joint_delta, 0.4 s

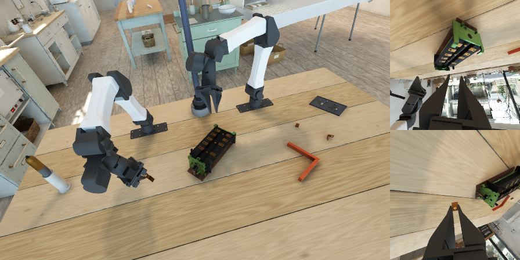R joints -12 25 81 78 58 -48, 404 -308 102, 6 52 -85, -59 70 39, 13. L joints 76 -6 106 52 128 31, 222 17 171, 69 -21 -70, 48 85 22, 23. Camera 820 -148 682, -70 9 -70, 23 97 -11

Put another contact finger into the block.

R589475537483442755499 L536432572404519310500
